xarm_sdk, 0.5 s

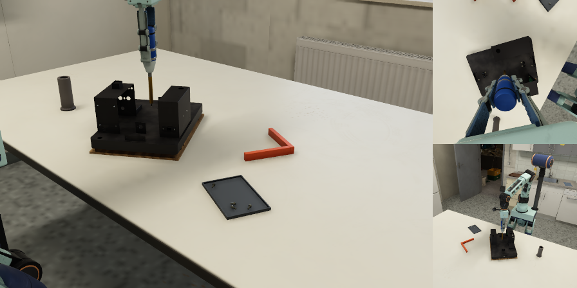R 532 -17 230, -1 0 -100, -84 -54 1, 36. Base. Camera -203 -953 514, 66 62 -42, 69 -73 0
arm.set_servo_cartesian([532.4, -17.2, 230.5, 179.6, 0.1, -57.1])
arm.set_gripper_position(220)
base.move(0.0, 0.0, 0.0)

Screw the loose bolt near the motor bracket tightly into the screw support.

arm.set_servo_cartesian([599.9, 37.5, 231.7, 180.2, -0.1, -57.1])
arm.set_gripper_position(6)
base.move(0.0, -0.2, 0.0)
